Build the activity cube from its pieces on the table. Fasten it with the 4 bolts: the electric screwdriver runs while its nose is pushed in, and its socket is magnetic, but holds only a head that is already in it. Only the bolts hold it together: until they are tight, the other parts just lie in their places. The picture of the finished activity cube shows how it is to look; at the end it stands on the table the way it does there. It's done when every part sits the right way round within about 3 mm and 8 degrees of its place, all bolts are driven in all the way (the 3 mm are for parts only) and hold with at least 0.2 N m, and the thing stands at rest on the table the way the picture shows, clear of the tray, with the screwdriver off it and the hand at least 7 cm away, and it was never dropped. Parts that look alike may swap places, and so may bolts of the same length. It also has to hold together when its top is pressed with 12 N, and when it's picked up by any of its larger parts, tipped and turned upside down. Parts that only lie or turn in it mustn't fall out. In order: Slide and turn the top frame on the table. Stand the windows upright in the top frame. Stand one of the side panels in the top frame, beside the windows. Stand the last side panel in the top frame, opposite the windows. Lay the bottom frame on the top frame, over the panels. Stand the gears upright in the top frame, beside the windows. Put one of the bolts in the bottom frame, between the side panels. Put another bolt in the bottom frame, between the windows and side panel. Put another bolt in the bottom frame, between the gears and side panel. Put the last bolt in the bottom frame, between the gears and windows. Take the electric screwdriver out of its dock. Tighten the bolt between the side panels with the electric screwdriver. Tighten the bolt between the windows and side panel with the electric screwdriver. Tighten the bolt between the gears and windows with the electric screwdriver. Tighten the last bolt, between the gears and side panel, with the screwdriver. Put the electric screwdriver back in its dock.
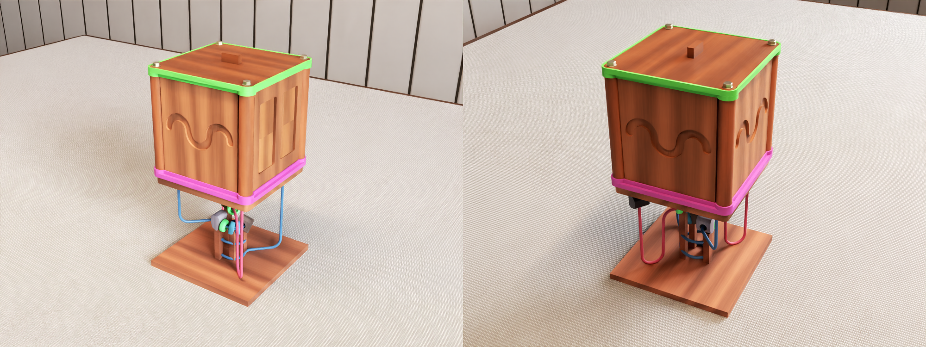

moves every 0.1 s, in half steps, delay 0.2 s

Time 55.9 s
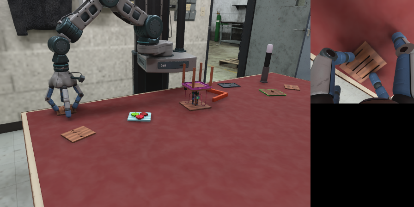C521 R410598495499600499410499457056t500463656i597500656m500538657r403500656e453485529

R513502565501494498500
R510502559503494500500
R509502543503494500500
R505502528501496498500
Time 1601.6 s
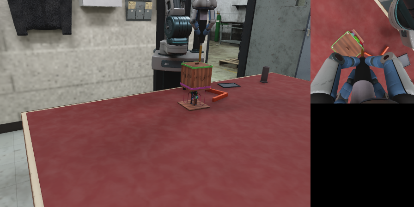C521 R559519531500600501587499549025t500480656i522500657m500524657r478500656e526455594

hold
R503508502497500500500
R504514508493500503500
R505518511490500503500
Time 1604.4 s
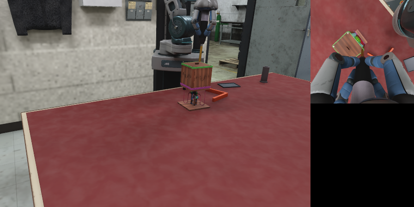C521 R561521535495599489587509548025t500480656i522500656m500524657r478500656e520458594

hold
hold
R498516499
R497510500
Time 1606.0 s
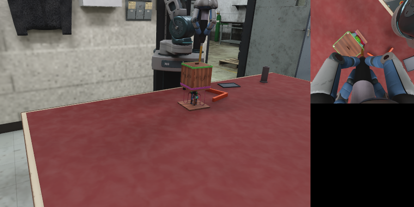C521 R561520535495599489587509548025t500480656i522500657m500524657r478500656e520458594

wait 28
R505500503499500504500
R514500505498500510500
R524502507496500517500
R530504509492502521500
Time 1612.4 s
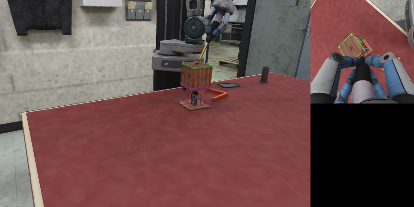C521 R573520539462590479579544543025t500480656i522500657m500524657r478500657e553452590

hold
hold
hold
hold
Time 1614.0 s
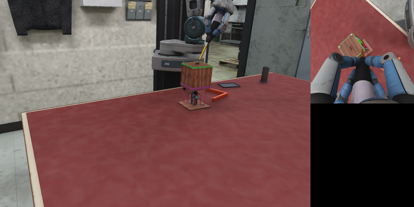C521 R573520539462590479579544543025t500480656i522500657m500524657r478500657e553452590

R478488489506500492500
R463488479508500486500
R449490469510500482500
R439490465512500479500
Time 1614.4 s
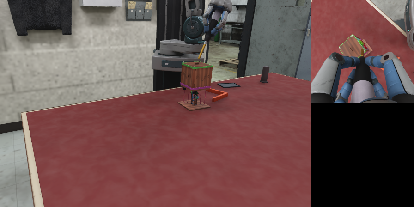C521 R570519538465591480580540544025t500480656i522500657m500524657r478500657e551452591

R438490463513500478500
R436492462513500478500
R437494461512500476500
R440494463511500478500
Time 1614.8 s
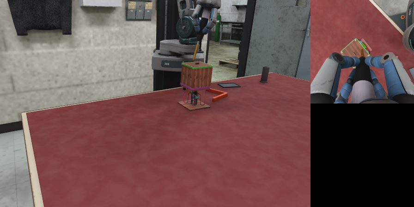C521 R559517531479597489585524547025t500480656i522500656m500524657r478500657e540454591

R444492468509500480500
R454492475507500483500
R467494484506500487500
R483494493503500492500
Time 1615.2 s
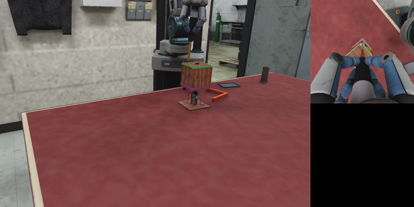C521 R545517522496600499587505549025t500480656i522500656m500524657r478500656e532454592

hold
hold
hold
hold
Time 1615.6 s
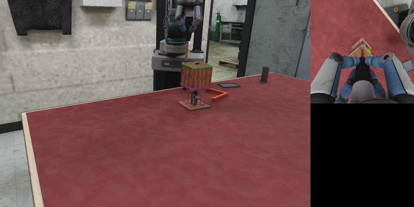C521 R542516521500600501587500549025t500480656i522500656m500524657r478500656e532454592

hold
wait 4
R499498502
R496500502
R490500503
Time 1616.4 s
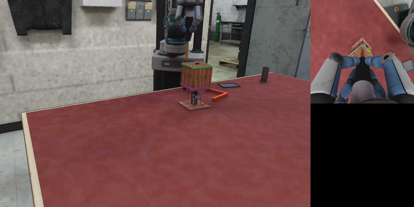C521 R542516521500600501587500549025t500480656i522500656m500524657r478500656e532454592

R487502505
R484504506
R489506505
R494506501498500499500
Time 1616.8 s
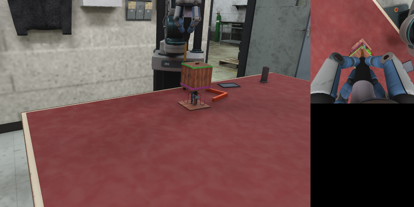C521 R541517521500600501587500549025t500480656i522500656m500524657r478500656e532454593

R499506502
R500508500
R500508500
R500508500
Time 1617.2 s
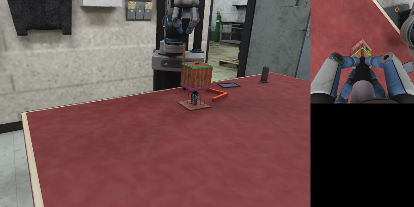C521 R539518522501600500587499549025t500480656i522500656m500524657r478500656e532454594

hold
hold
hold
hold
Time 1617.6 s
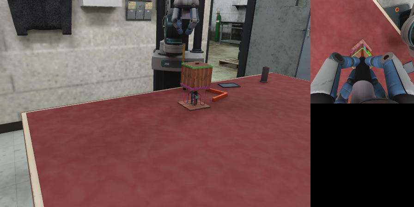C521 R539518522501600500587500549025t500480656i522500656m500524657r478500656e531455594

hold
hold
R501506498
hold
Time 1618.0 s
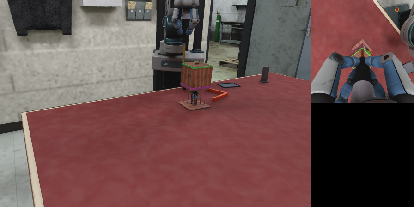C521 R539519522501600500587500549025t500480656i522500656m500524657r478500656e531455594

R500506500
hold
R500506500
hold
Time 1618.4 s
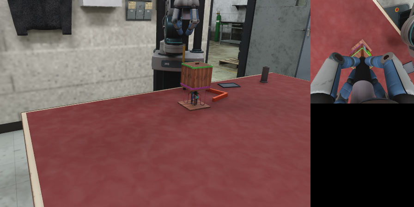C521 R539519522501600500587500549025t500480656i522500656m500524657r478500656e531454594

hold
R501506498
R501508498
hold
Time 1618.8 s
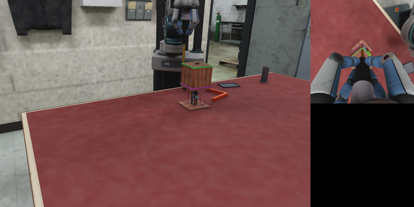C521 R539519522501600500587500549025t500480656i522500656m500524657r478500656e531455594

R500506500
hold
hold
hold
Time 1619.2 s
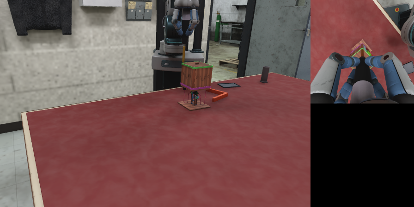C521 R539519522501600500587500549025t500480656i522500656m500524657r478500656e531454594

R497508500500500497500
R492514501499500494500
R488518504497500490500
R488520504496500488500
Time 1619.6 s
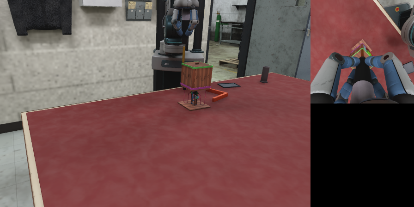C521 R539520522502600500587499549025t500480656i522500656m500524657r478500656e531455594

R488522504496500488500
R488524504498500489500
R492526501499502492500
hold
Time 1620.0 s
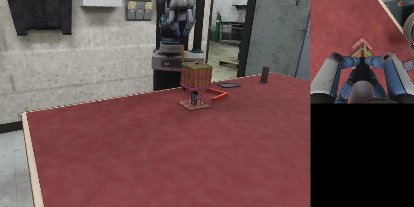C521 R536520523508600497587495549025t500480656i522500656m500524657r478500656e532455595

R501522498
hold
hold
hold
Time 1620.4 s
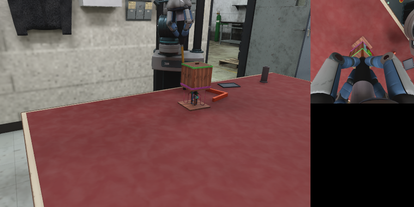C521 R535521523512599495587492549025t500480656i522500656m500524657r478500656e531455595

hold
R504518498502500501500
hold
R503520500
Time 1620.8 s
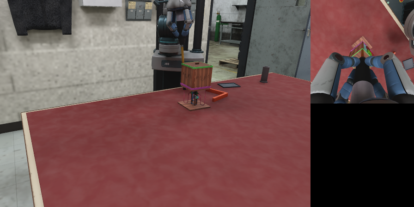C521 R535521523513599496587491549025t500480656i522500656m500524657r478500656e531455595

hold
hold
R504520498
hold
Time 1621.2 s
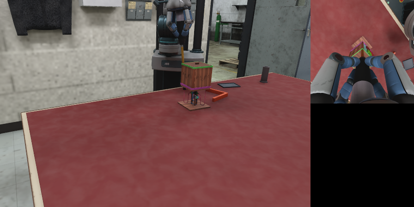C521 R535521523513599496587491549025t500480656i522500656m500524657r478500656e531455595

hold
hold
hold
hold
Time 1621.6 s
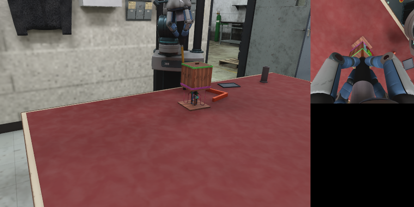C521 R535521523513599496587491549025t500480656i522500656m500524657r478500656e531455594

hold
hold
hold
hold
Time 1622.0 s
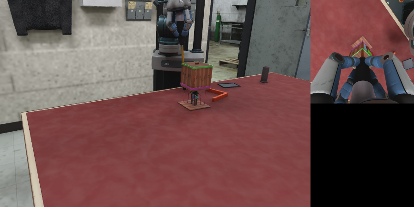C521 R535521523513599496587491549025t500480656i522500656m500524657r478500656e531455594

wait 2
R503514500
R503506500
R502500501
R502496501
R499496502
R500500500
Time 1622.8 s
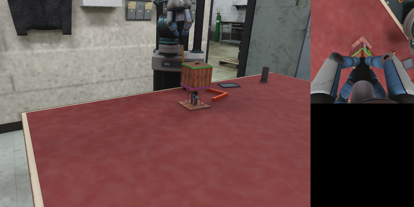C521 R535520523513599496587491549025t500480656i522500656m500524657r478500656e531455594

hold
hold
Re491500506
hold
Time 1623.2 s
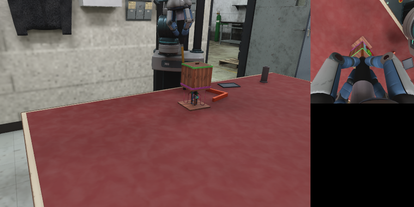C521 R535520523512599496587491549025t500480656i522500656m500524657r478500656e531455594

hold
hold
hold
hold
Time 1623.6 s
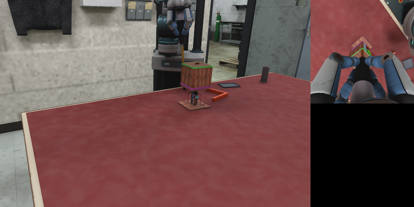C521 R535520523512599496587491549025t500480656i522500656m500524657r478500656e529455595

hold
hold
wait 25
R496502502498500499500
R491502506495500494500
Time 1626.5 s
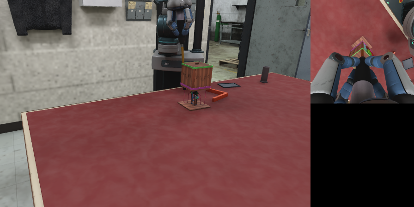C521 R535520523512599496587491549025t500480656i522500656m500524657r478500656e529455595

R485502511492500487500
R477504515490502483500
R474508516488502479500
R473510518486500478500
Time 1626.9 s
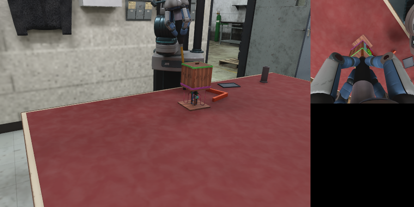C521 R533520524517598493586489549025t500480656i522500656m500524657r478500656e528455596

R473510518486500478500
R474510516488500479500
R482506512490500486500
R490498508496500492500
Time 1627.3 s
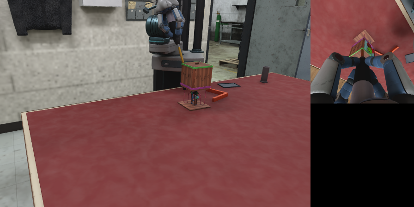C521 R528522528533593482584480550025t500480656i522500656m500524657r478500656e526456600

R496492502
R497490500500500500500
hold
R500496500
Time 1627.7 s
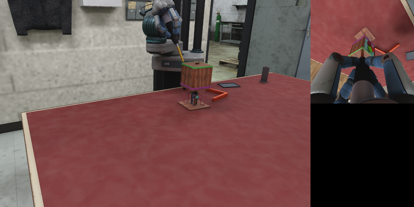C521 R526521529538590479583477551025t500480656i522500656m500524657r478500656e524456601

hold
hold
hold
Re473500518
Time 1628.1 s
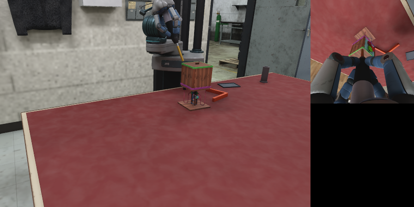C521 R526521529538590479583477551025t500480656i522500656m500524657r478500656e524456601

hold
hold
hold
hold
